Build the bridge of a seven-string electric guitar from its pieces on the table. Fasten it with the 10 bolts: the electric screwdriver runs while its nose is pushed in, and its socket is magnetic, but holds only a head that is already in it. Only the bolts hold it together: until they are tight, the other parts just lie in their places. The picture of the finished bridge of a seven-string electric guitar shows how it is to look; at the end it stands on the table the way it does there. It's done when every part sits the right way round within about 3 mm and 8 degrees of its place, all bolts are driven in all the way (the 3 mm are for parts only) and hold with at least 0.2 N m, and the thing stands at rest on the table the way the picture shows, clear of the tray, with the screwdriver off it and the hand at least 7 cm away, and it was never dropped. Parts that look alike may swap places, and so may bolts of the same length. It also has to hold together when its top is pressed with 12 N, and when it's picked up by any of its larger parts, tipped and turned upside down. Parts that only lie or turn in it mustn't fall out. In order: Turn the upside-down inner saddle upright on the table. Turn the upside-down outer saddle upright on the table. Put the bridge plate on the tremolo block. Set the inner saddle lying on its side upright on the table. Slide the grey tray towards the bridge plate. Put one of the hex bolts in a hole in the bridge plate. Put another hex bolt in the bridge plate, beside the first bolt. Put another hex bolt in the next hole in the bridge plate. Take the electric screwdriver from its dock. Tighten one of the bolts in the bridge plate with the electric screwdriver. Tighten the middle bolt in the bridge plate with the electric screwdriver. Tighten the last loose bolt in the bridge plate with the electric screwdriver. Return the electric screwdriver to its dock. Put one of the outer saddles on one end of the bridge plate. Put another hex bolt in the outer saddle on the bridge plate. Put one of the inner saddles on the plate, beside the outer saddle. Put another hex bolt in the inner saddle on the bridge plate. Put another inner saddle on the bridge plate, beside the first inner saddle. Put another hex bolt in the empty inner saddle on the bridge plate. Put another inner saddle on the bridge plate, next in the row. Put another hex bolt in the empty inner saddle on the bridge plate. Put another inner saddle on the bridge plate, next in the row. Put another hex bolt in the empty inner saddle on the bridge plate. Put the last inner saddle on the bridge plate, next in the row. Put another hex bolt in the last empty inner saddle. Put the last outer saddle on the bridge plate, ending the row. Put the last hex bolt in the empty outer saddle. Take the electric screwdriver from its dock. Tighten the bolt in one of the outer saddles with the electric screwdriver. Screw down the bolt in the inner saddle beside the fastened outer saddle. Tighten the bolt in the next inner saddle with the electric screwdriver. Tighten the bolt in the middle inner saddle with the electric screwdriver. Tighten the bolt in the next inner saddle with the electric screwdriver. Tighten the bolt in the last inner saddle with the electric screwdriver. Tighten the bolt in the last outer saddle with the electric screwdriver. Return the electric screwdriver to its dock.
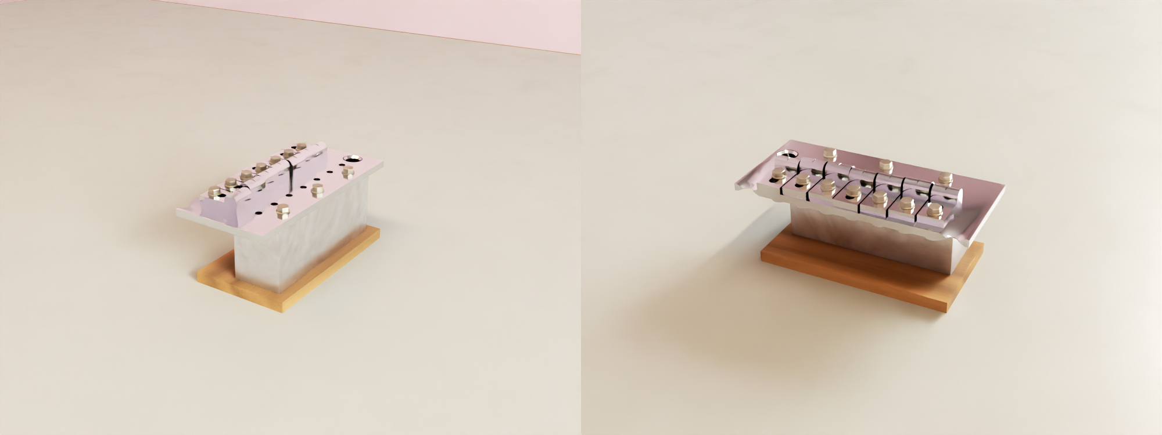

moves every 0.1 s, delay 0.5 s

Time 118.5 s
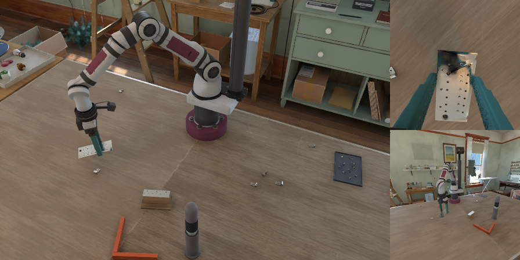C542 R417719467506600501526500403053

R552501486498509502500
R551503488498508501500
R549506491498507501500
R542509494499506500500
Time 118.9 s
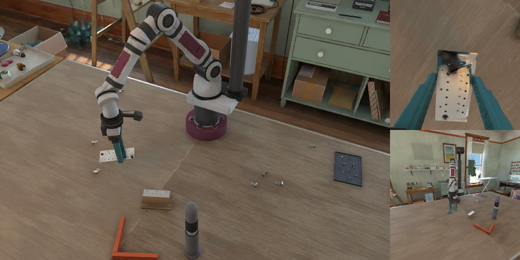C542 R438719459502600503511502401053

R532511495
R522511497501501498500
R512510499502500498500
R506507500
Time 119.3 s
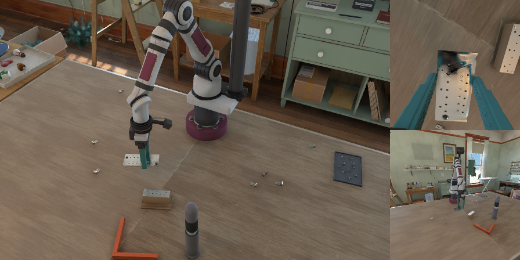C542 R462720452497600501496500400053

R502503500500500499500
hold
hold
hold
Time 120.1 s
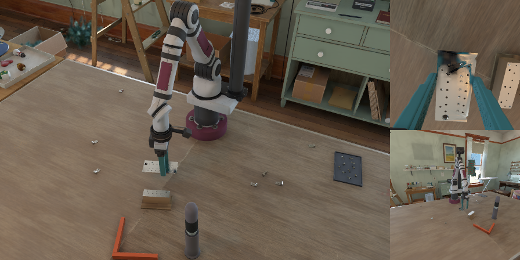C542 R475727450499600502492502400053

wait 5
R499499491
R498500480
R498501467
R497502457499500501500
R497504456498500501500
R497507460
R498507471497500500500
R499507482
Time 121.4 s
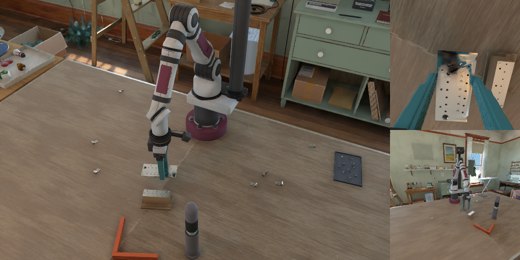C542 R474727444499600503492503400053

R499504491
hold
hold
hold
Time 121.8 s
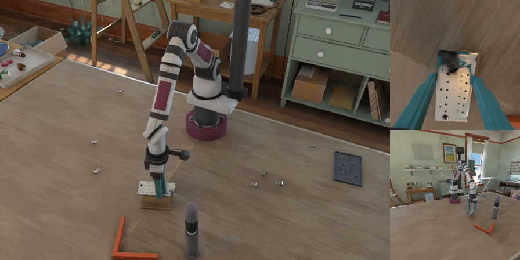C542 R473729428498600502492502400053

R500500500
hold
R501499500
R501501500
R500505500
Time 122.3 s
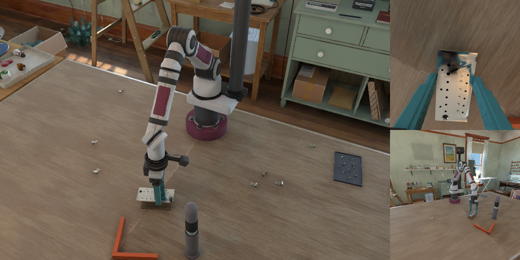C542 R473731423499600500492500400053

R500505500
hold
hold
hold
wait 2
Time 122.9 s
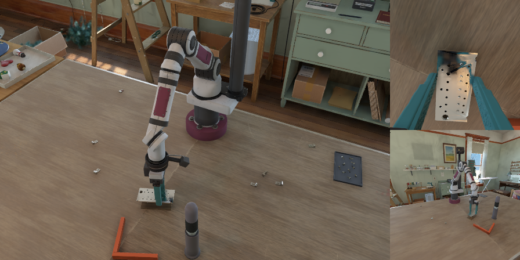C542 R473732423498600500492500400053

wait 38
R500503500500500500515
R500503500500500500513
hold
hold
R500499500
R500494500
R500487499
R506478500499500501500
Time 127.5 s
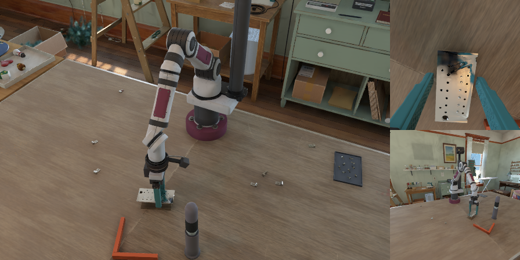C542 R473732423498600500492500400066

R514472501498500501494
R529475502500501501500
R543482503502502502500
R551489504502503502500
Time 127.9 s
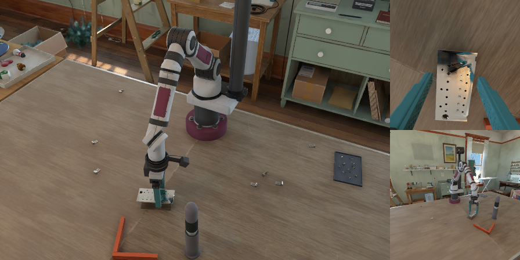C542 R473731423498600500492500400066

R553494505503504502500
R552498508503504502500
R551501511503504502500
R550502512503503503500
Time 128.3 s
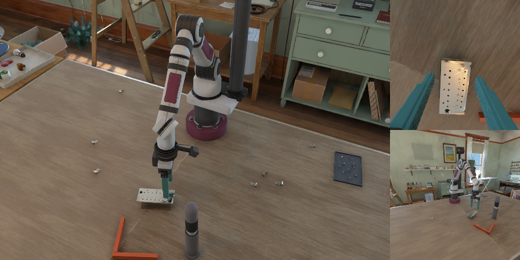C542 R482720423496600499491498400060

R549502512502503503500
R549504513502503504500
R549506515501503504500
R548509515501502505500
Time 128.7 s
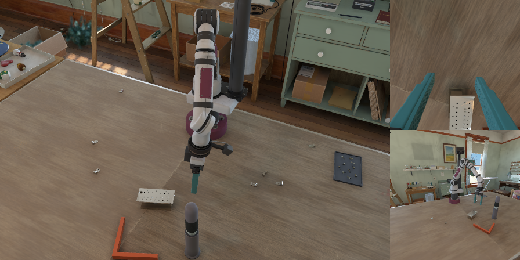C542 R504718426491600502485501401060

R547511515501502505500
R545515516500502505500
R541518518500501505500
R531521515501500504500
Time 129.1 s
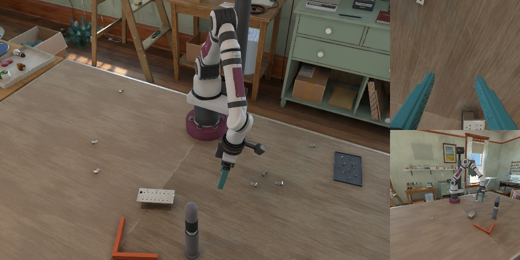C542 R523719430485599505481503402060

R522522511501499503500
R512519507502499502500
R504515503
R501509502501500500500
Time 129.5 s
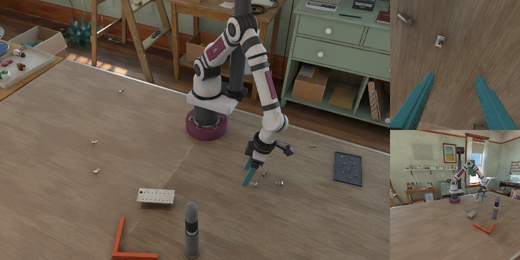C542 R545725437475597506478501402060

hold
hold
hold
hold
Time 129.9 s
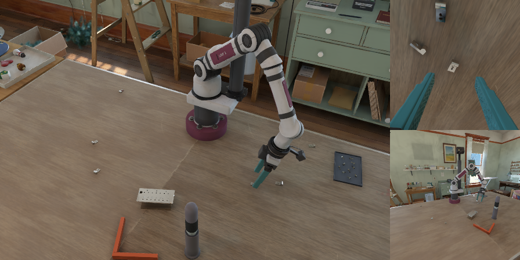C542 R553733441470595508479501402060

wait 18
R500498500
R502493501499500499500
R507489505498503498500
R516486515498511498500
R521490524499517498500
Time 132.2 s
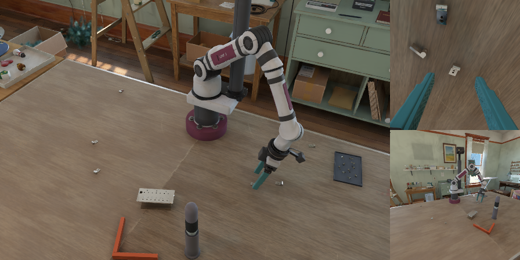C542 R553735441470595508479502402060

R520502525501516500500
R515513520503513501500
R508515511503507502500
R502512505502503501500
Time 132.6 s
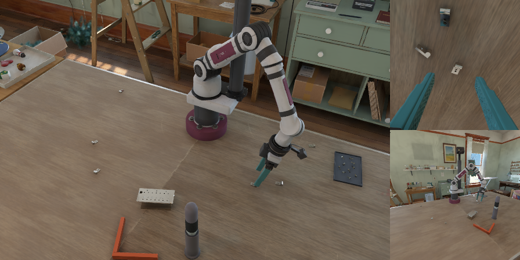C542 R555732442472596507477501403060

R500506502501501500500
hold
R500500500
hold
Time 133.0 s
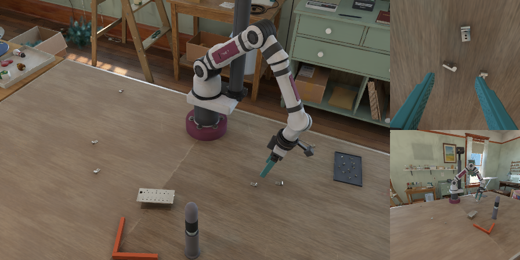C542 R563733452474595514455501411060

hold
hold
hold
hold
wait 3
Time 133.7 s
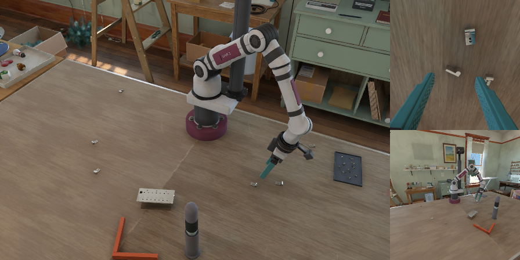C542 R563735452473595516454502411060

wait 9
R500500500500501501500
R501498499501505502500
R502497498503510504481
R503498498506517507500
R504499498507521509500
R504499499507521508500
R503500500506518507500
R503502500504512505500
R502502499502507502500
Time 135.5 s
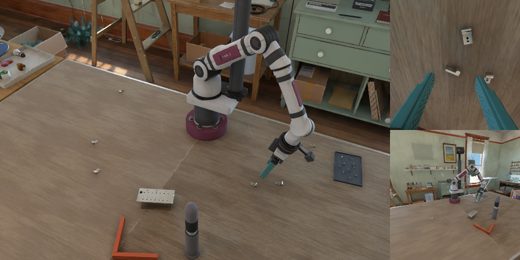C542 R563735452472594520447502415060

hold
hold
hold
hold
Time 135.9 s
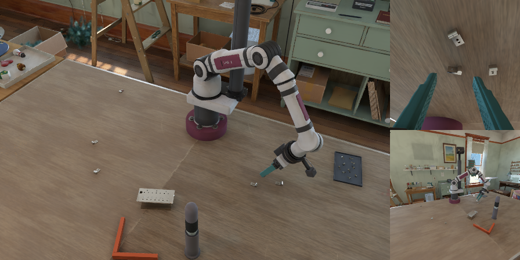C542 R564735451470588537426503432053

hold
hold
hold
hold
hold
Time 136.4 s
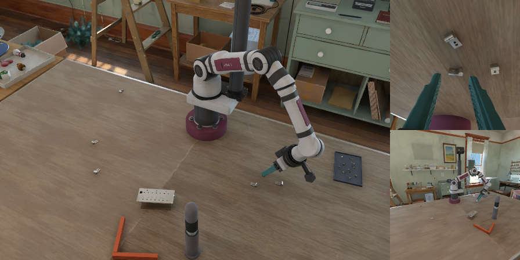C542 R565735450471586542420502440041

hold
R499501500
R499504501
R499507502501500501500
R498510502
R498511502
R498511502
R498509501
R499506500
R500504500
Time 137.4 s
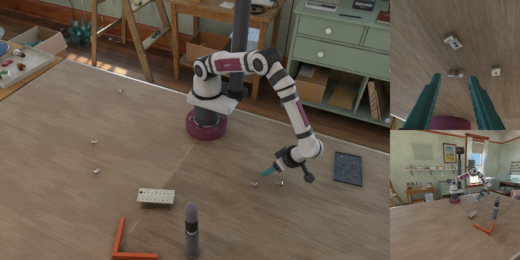C542 R564737451470585542420502440041

hold
R500503501499500500480
hold
hold
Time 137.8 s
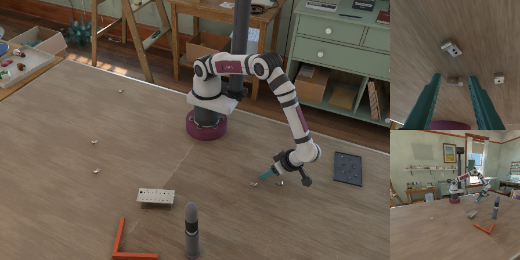C542 R563742452470585543420502439041

hold
hold
hold
hold
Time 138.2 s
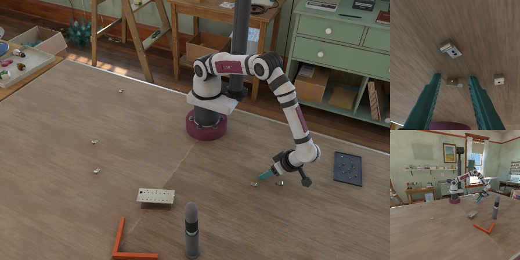C542 R563742452470585542420502440039

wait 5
R498499499
R499493500
R501484498501498497500
R502478494505495490500
R502480490508492482500
R501487487511488476500
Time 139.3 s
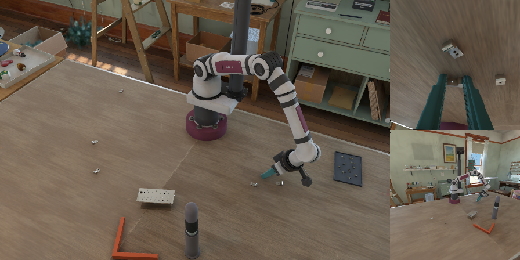C542 R564742452470585542420502440023

R501493486512484472500
R502496486510483469500
R502498486507484468500
R501498485504484467500
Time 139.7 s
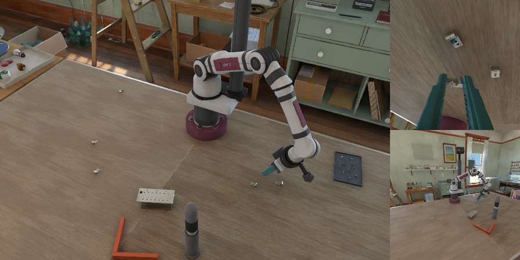C542 R564736451474586544423509437023

R500499485501484467500
R500500485498485467500
R500502485495486467500
R501502484493487467500
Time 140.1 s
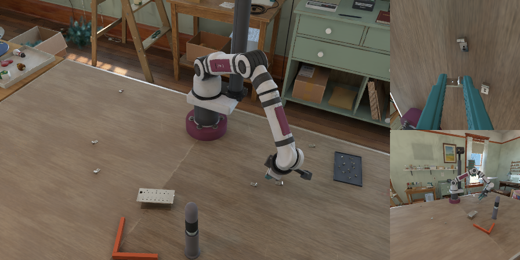C542 R565731445502583555454550426023

R502502484491488467500
R501502483488489467500
R501504484486490468500
R501507484484492470500
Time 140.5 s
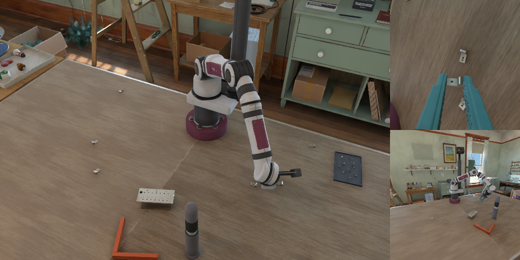C542 R565730439528576559501561421023

R500511486485494474500
R498515488487496481500
R499517492491498488500
R500514496
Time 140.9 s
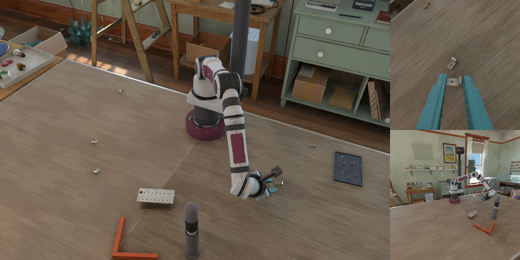C542 R565729433550566556537542417023

R500509498499500499500
R500506499
hold
R500502500
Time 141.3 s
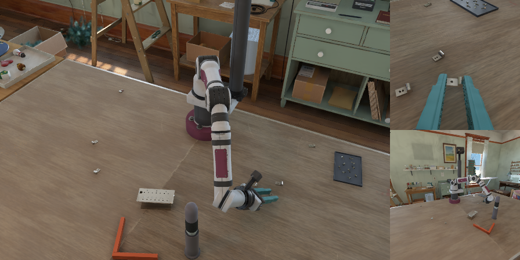C542 R564734427569554548556503417023

hold
hold
hold
hold
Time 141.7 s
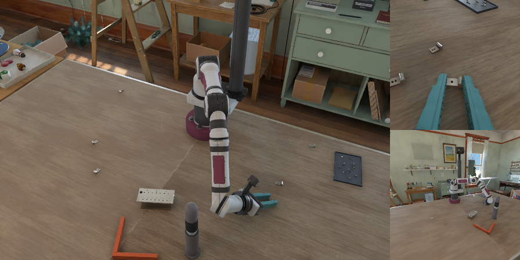C542 R564738426570553548556500417023

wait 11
R500502500499500500509
hold
hold
R500502502500500501500
R500501501
R498496500
R496489499
